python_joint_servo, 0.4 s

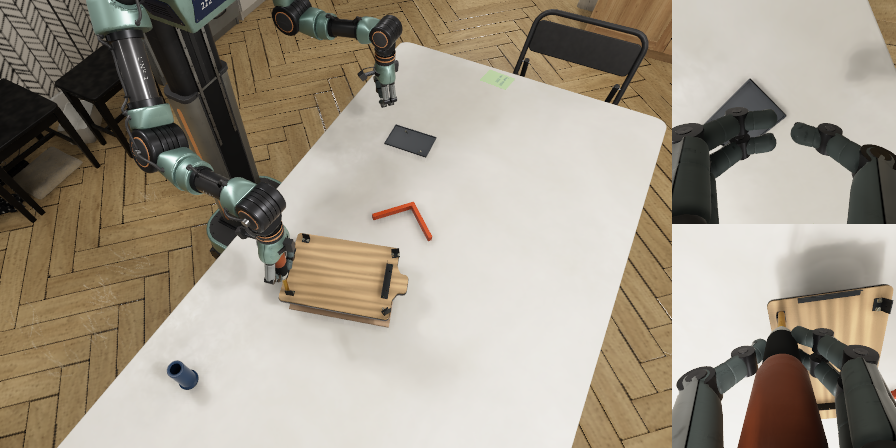R joints 21 27 80 25 -100 -109, 518 -423 202, 1 0 -100, -24 97 -1, 18, tips 0 -22 145, 12 15 146, -12 13 146. L joints 1 3 100 3 -101 -40, 423 254 135, 0 1 -100, -76 66 1, 11, tips 0 14 130, 12 -14 131, -12 -14 131. Torso joints 869. Base. Camera 909 -742 1088, -32 45 -83, 85 52 -5
right.servo_j([0.363, 0.467, 1.390, 0.442, -1.751, -1.898])
right.gripper.move(0.018)
right.move_thumb(0.000, -0.022, 0.145)
right.move_index(0.012, 0.015, 0.146)
right.move_middle(-0.012, 0.013, 0.146)
left.servo_j([0.017, 0.052, 1.747, 0.051, -1.762, -0.707])
left.gripper.move(0.011)
left.move_thumb(0.000, 0.014, 0.130)
left.move_index(0.012, -0.014, 0.131)
left.move_middle(-0.012, -0.014, 0.131)
torso.move(0.869)
base.move(0.000, 0.000, 0.000)

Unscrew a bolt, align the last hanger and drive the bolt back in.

right.servo_j([0.357, 0.465, 1.400, 0.441, -1.754, -1.894])
right.gripper.move(0.004)
right.move_thumb(0.000, 0.009, 0.130)
right.move_index(0.012, -0.010, 0.133)
right.move_middle(-0.012, -0.013, 0.133)
left.move_middle(-0.012, -0.013, 0.131)
